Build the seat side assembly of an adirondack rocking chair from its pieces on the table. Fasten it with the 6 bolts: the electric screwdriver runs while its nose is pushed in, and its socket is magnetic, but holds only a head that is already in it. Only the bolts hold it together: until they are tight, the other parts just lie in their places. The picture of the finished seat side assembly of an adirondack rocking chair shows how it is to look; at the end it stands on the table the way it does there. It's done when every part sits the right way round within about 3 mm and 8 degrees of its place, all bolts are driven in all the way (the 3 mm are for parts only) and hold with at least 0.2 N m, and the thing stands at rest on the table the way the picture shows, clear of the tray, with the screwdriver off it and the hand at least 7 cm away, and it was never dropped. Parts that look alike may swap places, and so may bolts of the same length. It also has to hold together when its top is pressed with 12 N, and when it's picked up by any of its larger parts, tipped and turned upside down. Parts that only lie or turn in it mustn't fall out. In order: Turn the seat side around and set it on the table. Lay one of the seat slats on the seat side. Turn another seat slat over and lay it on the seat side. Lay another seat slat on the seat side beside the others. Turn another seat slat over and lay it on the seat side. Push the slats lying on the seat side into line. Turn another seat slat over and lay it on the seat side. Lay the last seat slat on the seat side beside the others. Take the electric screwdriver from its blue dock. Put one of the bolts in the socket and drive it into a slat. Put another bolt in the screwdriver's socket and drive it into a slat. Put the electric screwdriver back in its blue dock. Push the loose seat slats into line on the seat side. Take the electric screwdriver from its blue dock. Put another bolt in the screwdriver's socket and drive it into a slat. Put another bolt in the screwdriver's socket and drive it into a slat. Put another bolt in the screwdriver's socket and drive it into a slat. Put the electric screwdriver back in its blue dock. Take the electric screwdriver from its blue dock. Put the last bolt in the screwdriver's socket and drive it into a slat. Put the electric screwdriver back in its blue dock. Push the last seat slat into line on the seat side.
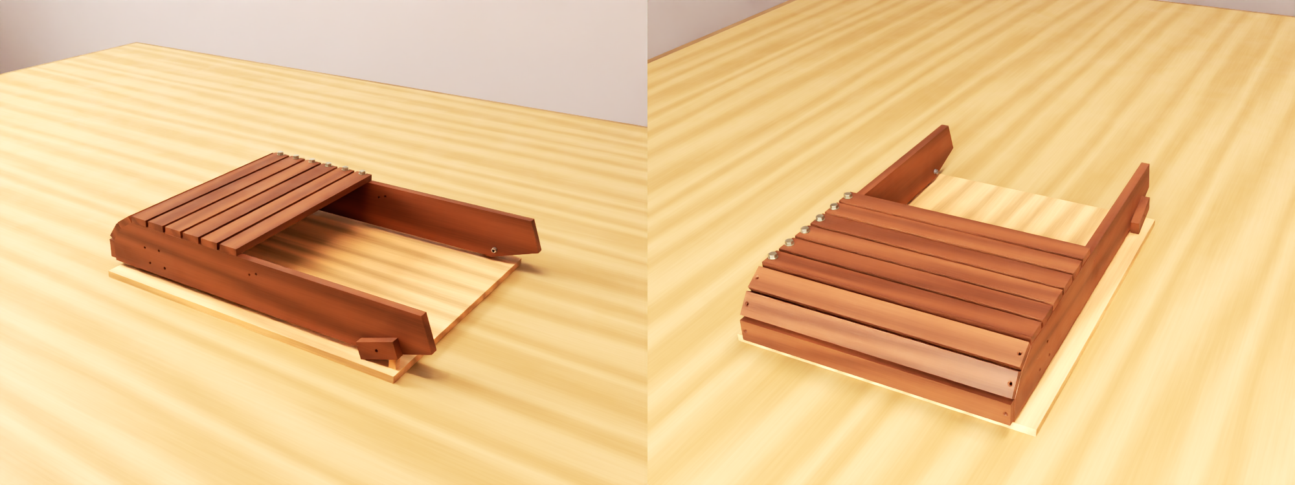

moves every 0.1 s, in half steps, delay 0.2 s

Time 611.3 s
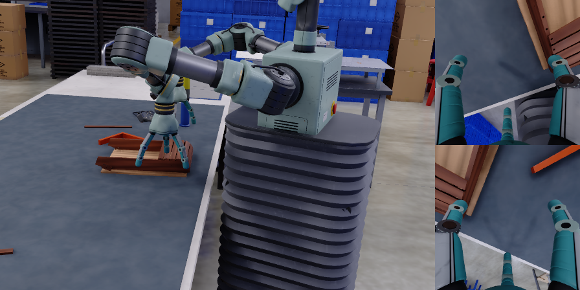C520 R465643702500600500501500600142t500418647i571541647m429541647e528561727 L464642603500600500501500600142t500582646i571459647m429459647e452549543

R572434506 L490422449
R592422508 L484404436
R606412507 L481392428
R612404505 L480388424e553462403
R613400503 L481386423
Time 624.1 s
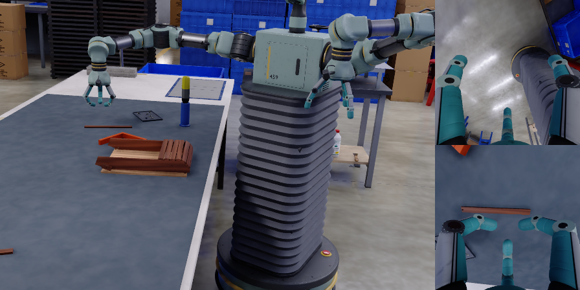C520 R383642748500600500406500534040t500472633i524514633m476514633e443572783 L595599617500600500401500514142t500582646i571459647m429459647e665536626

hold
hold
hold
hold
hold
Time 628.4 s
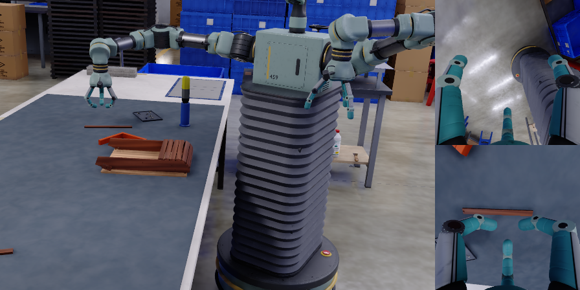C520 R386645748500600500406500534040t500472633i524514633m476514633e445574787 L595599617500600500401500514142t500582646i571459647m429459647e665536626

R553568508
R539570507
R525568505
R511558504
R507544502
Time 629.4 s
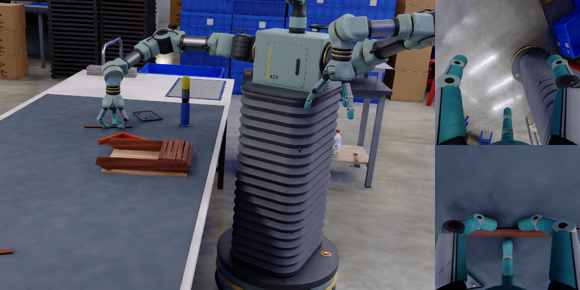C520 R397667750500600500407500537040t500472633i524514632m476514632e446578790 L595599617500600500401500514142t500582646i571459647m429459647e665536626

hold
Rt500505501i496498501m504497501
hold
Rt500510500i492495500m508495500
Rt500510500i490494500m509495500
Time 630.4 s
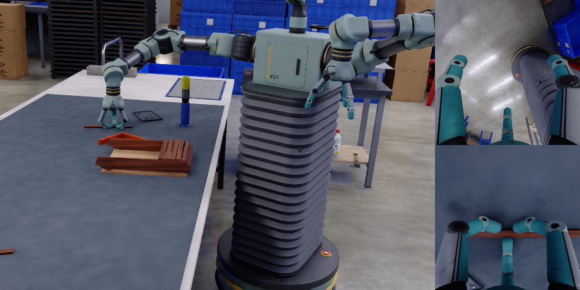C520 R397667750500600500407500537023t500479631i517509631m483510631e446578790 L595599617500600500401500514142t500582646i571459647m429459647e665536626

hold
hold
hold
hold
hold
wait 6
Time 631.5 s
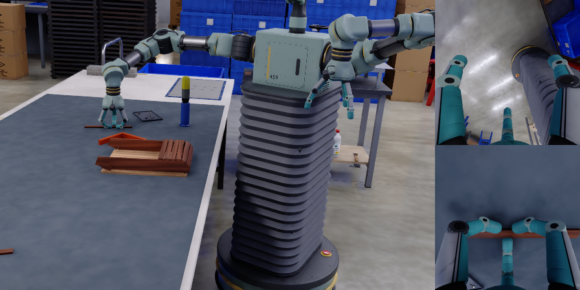C520 R397667750500600500407500537022t500480631i516508631m483510632e446578790 L595599617500600500401500514142t500582646i571459647m429459647e665536626

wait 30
Lt500498501i499501500m501501500
R503490500 L497496500503500503500t500494501i496503500m505503500
R504478499 L489492499506500511500t500494500i495503499
R506456495 L473484496512500521500t500489499i491505499m509505499
R509428492 L455476492519500533500t500496501i495502502m504502502
R514400489500502500500 L436468488529500546500t500488503i483509504m517510504
R519378482499504498500 L419460486537500558500t500476502i468519501m532519501
R529374472496514495500 L404454483541500567500t500475501i467519500m533519499
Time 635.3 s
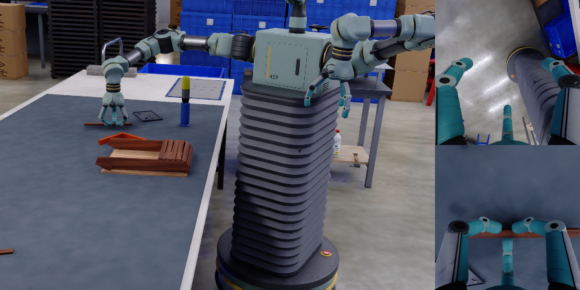C520 R397660749500600500407500537021t500481631i516508631m484510632e448578794 L590597617488599507402488514129t500572647i563464647m437464648e666540624

R541380462495526491500 L395450482544498570500t500472497i465520493m535520492
R557400446493544482500t500502500i497500499m504497498 L394450483544498570500t500475493i476514489m524514489
R568420432493560475500 L398452485544498570500t500475491i477513486m523513487e482558471
R580436415492572468500 L400454488544498573500t500487495i492505494m508504495
R587444404494580464500 L397454491544498573500t500513502i520489504m480488504
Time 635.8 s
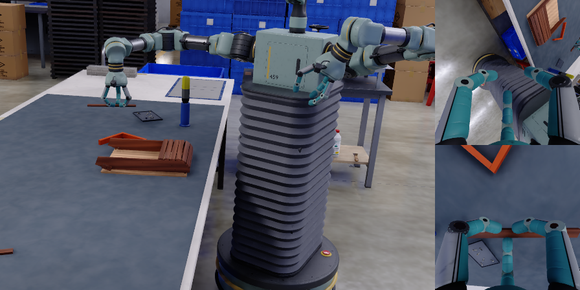C520 R404638742505600497414506551021t500481632i516508631m484509632e449576796 L569588614449580533417445504032t500533645i517490642m483490642e664550619

R590448399499582460500 L394454490544498573500t500511499i519490497m481489497
R595448398500584456500 L393454492545498572500t500508495i513493496m488493496
R594450400505584455500 L398460492543498568500t500495489i502499492m499499491
R596448402508582452500 L407464493540498563500i502498498m498499498e437584466
R594448403511580450500 L424470495532498552500i499500497m500501497
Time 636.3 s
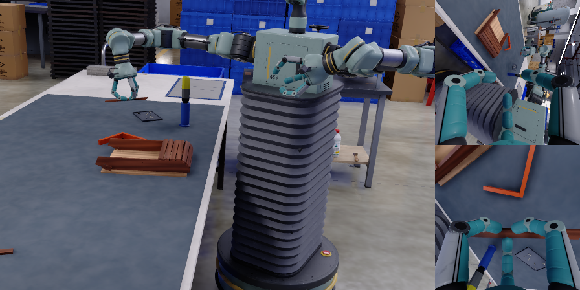C520 R422627723525596486456524586021t500481632i515508631m484509632e446573789 L547578612420535549451414483048t500534640i527485636m473484636e657565612

R592448404514580447500 L443476497524500540500t500497498i498501499m502501499
R592448404518578446500 L466484499515500524500t500501499
R591448403522576444500 L483490501509500514500t500499499
R592450400524572444500 Lt500503500i499501499m501501499
R590456399527570442500 Lt500499499i495503497m505503497
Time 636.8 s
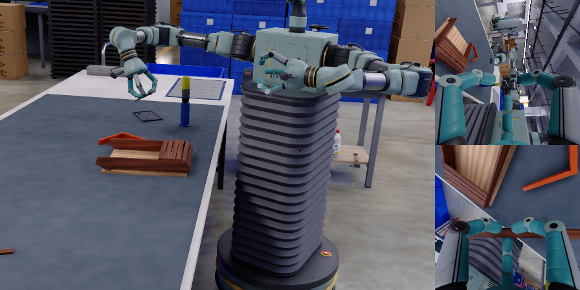C520 R440618703545586475515520597021t500481632i515508631m484509632e443570781 L534572611415501552478409466042t500530633i525486633m475485633e649575609

R593460399531568439500 Lt500498500i499500500m500501500
R593460399532566438500
R594458400536562437500e488494438 Lm498499501
R596456402538558436500
R596456402541554433500 Li501500500
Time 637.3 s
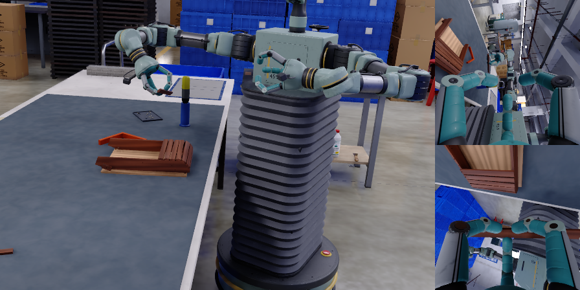C520 R458609683562570465560487579020t500481632i515508631m484509632e440570771 L533571611415499552479409465039t500528632i523486632m477487632e648576609

R594456400543552432500
R593458399545548432500
R594460400549544430500
R597460401550540428500e498502412
R598458402552536427500
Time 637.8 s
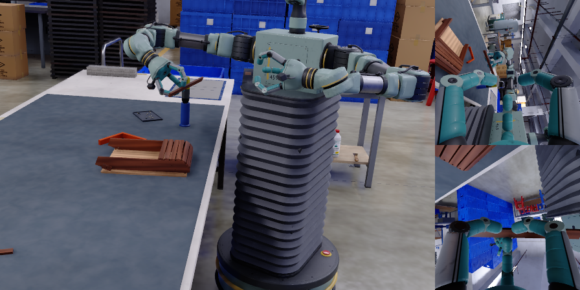C520 R477601663575550458566439545020t500481632i515507631m484509632e439569757 L533571611415499552479409465040t500528633i524486633m476486632e648576609

R597456404552532427500
R596456402553528426500
R593454402553524426500
R593452402556520426500
R587454407553514429500
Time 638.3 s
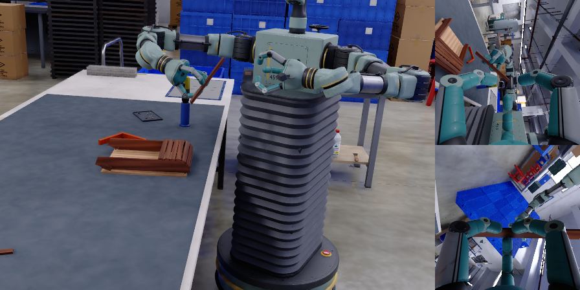C520 R497592643584527453532405504020t500481632i515507631m484509632e440570739 L533571611415499552479409465040t500528633i524486633m476486632e648576609

R581462416548510435500
R567470433540506447500
R549478453530504460500
R531484472518502475500
hold
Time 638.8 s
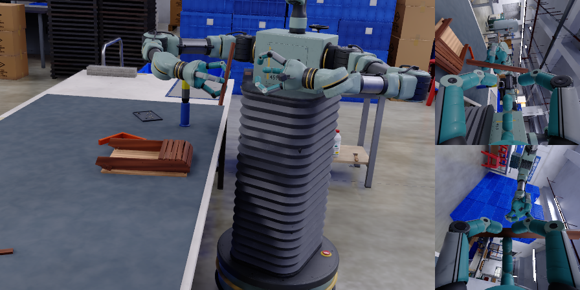C520 R513584626587505452489405469020t500481632i515507631m484509632e444574722 L534572611415499552479409465040t500528633i524486633m476486632e648576609

hold
R503496503
hold
hold
hold
hold
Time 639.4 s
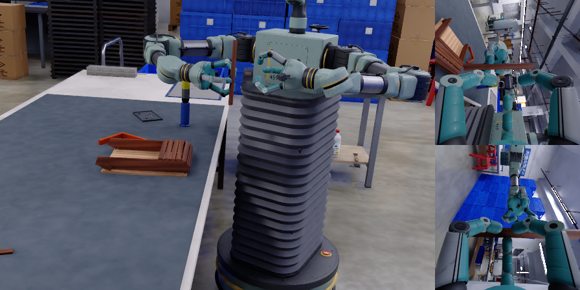C520 R516583623587501451481409464020t500481632i515507631m484509632e445575720 L534571611415499552479409465040t500528633i524486633m476486632e649576609

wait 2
B500500495
B499501482
B498502465
B498502449
B497503437
B497503429
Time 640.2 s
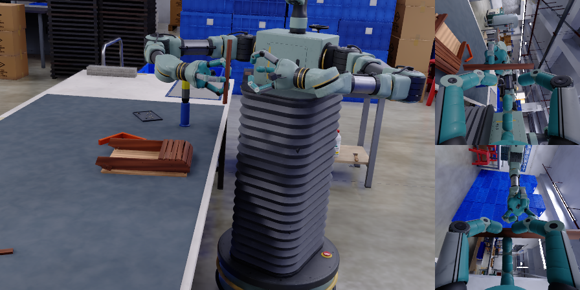C520 R508583629583501444478409466020t500481632i515507631m484509632e445575731 L525571615419499559477409467040t500528632i524486633m476486632e639576604

L500498503 B496504424
B497503424
B497503428
B498503438
B498502450
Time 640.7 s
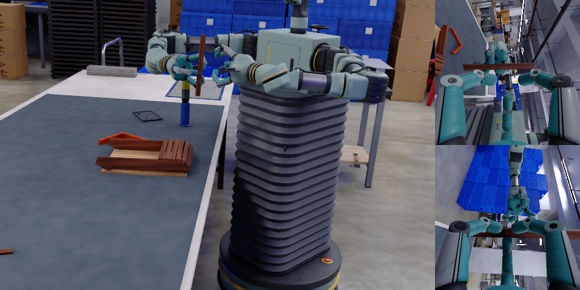C520 R486583652566501425470409473020t500481632i515507631m484509632e451575766 L499571634437499577469409474040t500528633i524486633m476486632e607576594

B498501465
B499501482
B500500489
B502499481
B504498464
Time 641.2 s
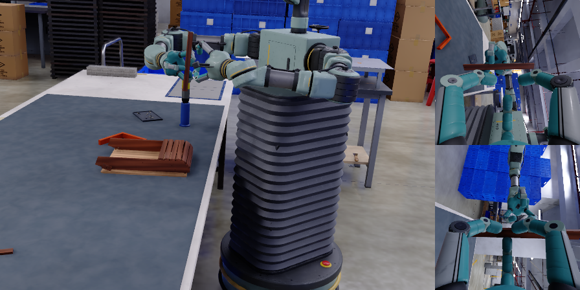C520 R479583663558501418467409476020t500481632i515507631m484509632e456575780 L489571644446499584466409477040t500528632i524486633m476486632e592576592

B505498448
B506497437
B507496428
B508496424
B507496425
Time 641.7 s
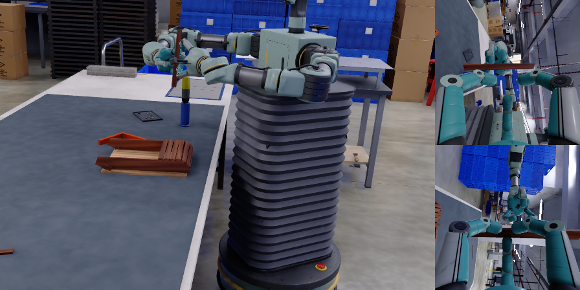C520 R465583683542501409463409482020t500481632i515507631m484509632e464575802 L472572662462499592463409484040t500528633i524486633m476486632e564576593

B506496430
B506496439
B505497452
B503499469
B501500486
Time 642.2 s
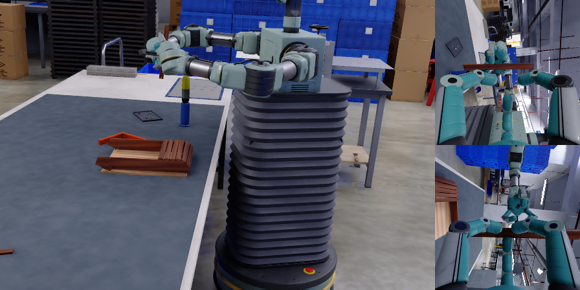C520 R453583712521501402460409491020t500481632i515507631m484509632e479575828 L455571690483499599460409493040t500528633i524486633m476486632e529576601

hold
hold
hold
hold
hold
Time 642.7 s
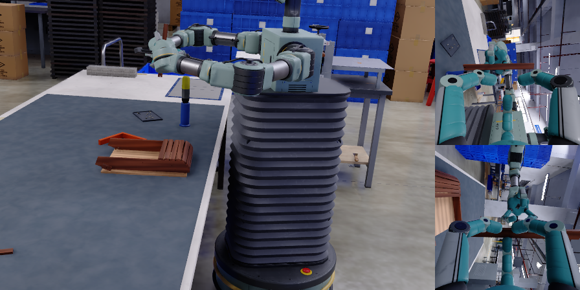C520 R452583714518501402460409492020t500481632i515507631m484509632e481575830 L454571692486499599460409493040t500528633i524486633m476486632e526576603

hold
hold
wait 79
L502496509
L499496518
L498496535497500500500
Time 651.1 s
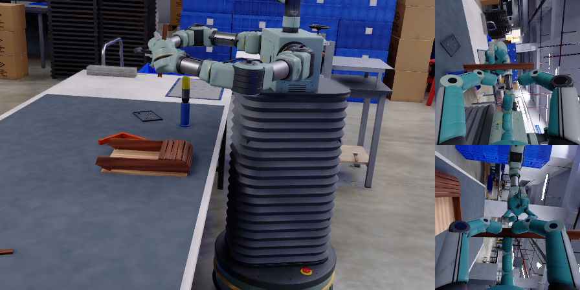C520 R452583714518501402460409492020t500481632i515507631m484509632e481575830 L454572692486499599460409493040t500528633i524486633m476486632e526576603

L494494553
L493494568496500501500
L490494577496500501500
L490496577496500501500
L492498573496498501500
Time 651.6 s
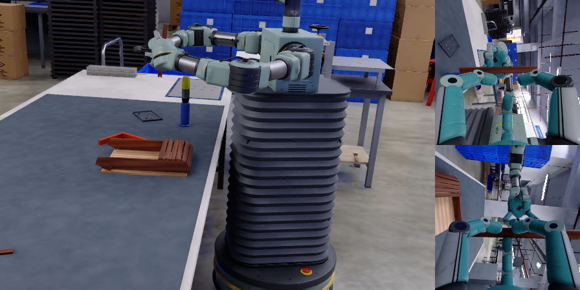C520 R452583714518501402460409492020t500481632i515507631m484509632e481575830 L453571701486501599460409495040t500528633i524486633m476486632e521575606

L495500561
L499500547
L501498536
L501498527
L502498522
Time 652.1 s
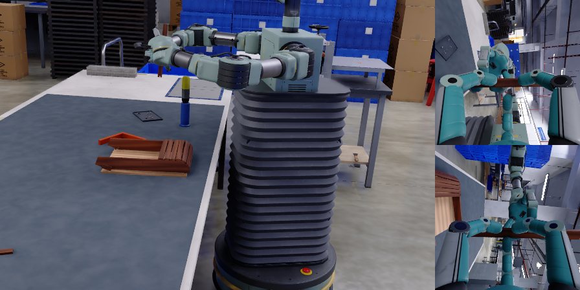C520 R452583714518501402460409492020t500481632i515507631m484509632e481575830 L451571713485503599460408497040t500528632i524486633m476486632e515574611

L503496516
hold
hold
hold
Lt500497500i498501500m502501500
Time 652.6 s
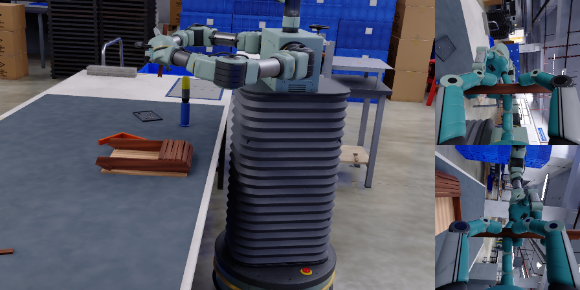C520 R452583714518501402460409492020t500481632i515507631m484509632e481575830 L451571717485503599460408497040t500528633i524486633m476486632e513574613

Lt500495500i495502500m504502500
Lt500495500
Lt500501500i499500500m501500500
Lt500499499i497502498m503502498
Lt500498499i496503498m504502498
hold
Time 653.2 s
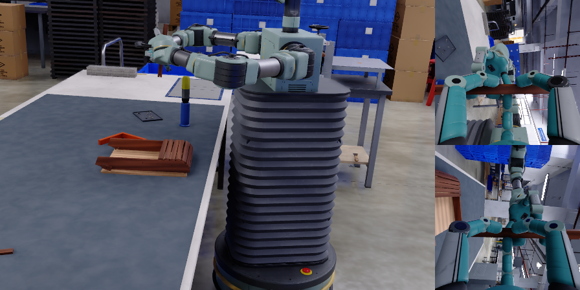C520 R452583714518501402460409492020t500481632i515507631m484509632e481575830 L451571717485503599460408497032t500525632i520488632m479488632e513574613

hold
Lt500498499i498501499m502501499
Li498501499
Lt500498500m502502500
Li498501499
Lt500498500i498500500m503502500
Li497500500
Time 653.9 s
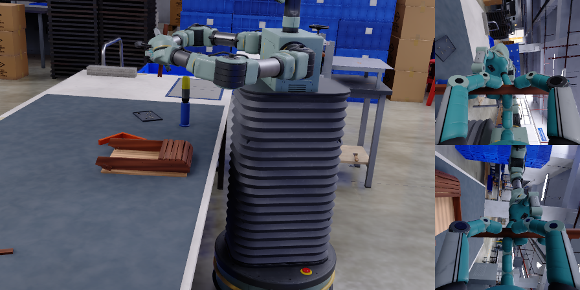C520 R452583714518501402460409492020t500481632i515507631m484509632e481575830 L450571717485503599460408497023t500520631i517491631m483490631e513574613

hold
Lt500498499i497501499m504502498
hold
Lt500498499
Lt500498500i497500499
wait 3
Lm504503498
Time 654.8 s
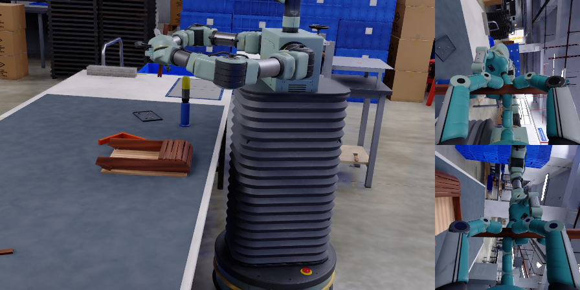C520 R452583714518501402460409492020t500481632i515507631m484509632e481575830 L451571717485503599460408497021t500519632i516492631m483490632e513574613

Li497499500
hold
hold
hold
hold
hold
hold
hold
Li497498499
hold
hold
hold
hold
hold
hold
hold
hold
hold
hold
Li498498499
hold
Lm505502497
hold
hold
Ri497501499
hold
hold
hold
hold
hold
Rt500501499
hold
hold
hold
hold
Ri497502499
hold
Li498499500
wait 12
Ri499501500m501499500
Rt500499500i501500500m499500500
Rt500498500i502501500m498501500
Rt500497500
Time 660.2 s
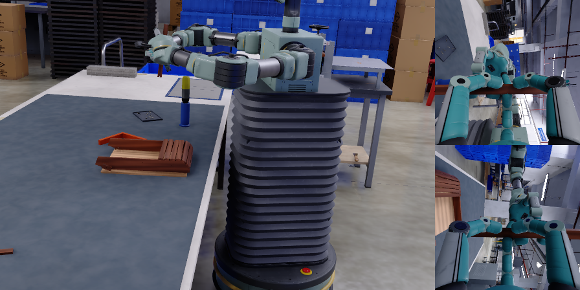C520 R452583714518501402460409492020t500481632i515507631m483509632e481575830 L450571717485503599460408497021t500519632i516492632m484490631e513574613

Rt500498500 Lm504503497
Rt500498500i502501500m498501500
Rt500496500i505504501m496503500 Li497499499
Ri505504501
Ri504504501
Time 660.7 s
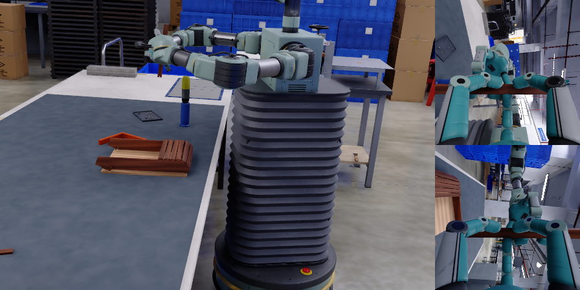C520 R452583714518501402460409492026t500478632i518508631m481510632e481575830 L451571717485503599460408497021t500518632i516491632m484490631e513574613

Rt500498501 Li497501498m503503499
hold
Rt500498501i502502501m498501501
R501498507t500498500m498502500
R498498517 Lm504502498
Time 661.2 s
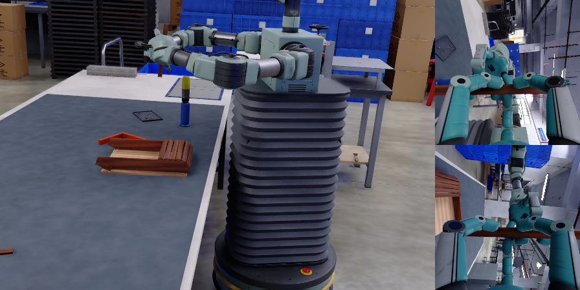C520 R452583714518501402460409492035t500474633i522512632m478512632e481575830 L451571717485503599460408497021t500518632i515492631m483490632e513574613

R495498535m499501500
R495496551
R491494569
R490494577
R489494581
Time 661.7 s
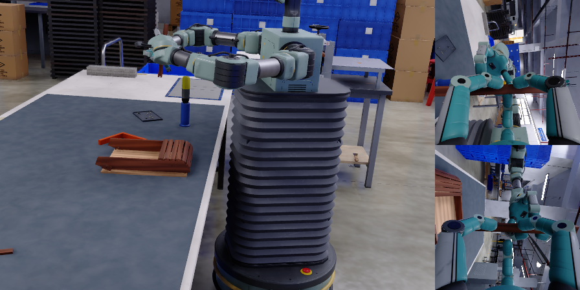C520 R451583719518501402460409492040t500472633i524514633m476514632e483575834 L450571717485503599460408497021t500518632i515492631m483490632e513574613

R490496577
R492496563
R494496546
R499496527
hold
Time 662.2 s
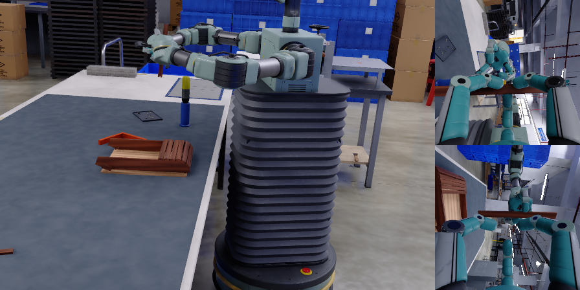C520 R448582734518501402460409492040t500472633i524514633m476514632e488574842 L451571717485503599460408497021t500518632i515492631m483490632e513574613

hold
hold
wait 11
R504498502 L502500499499502498500
R506500508507500502500 L502508493495504497500
R514502520517500502500 L503518482487508493500e498476504
